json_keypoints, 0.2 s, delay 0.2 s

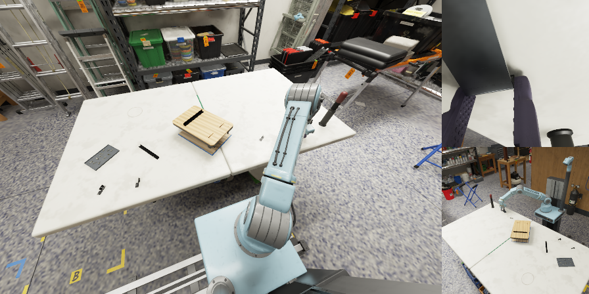R 453 -531 19, -3 -23 -97, 99 -14 0, 38. Base. Camera 11 159 676, 59 -21 -78, -34 -94 0
{"arm": {"points": [456.2, -503.9, 135.4, 424.0, -527.2, 18.5, 481.5, -535.3, 18.6]}, "base": [0.0, 0.0, 0.000]}

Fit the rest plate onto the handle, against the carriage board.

{"arm": {"points": [455.4, -503.6, 148.4, 427.5, -527.5, 31.5, 476.1, -534.3, 31.6]}}
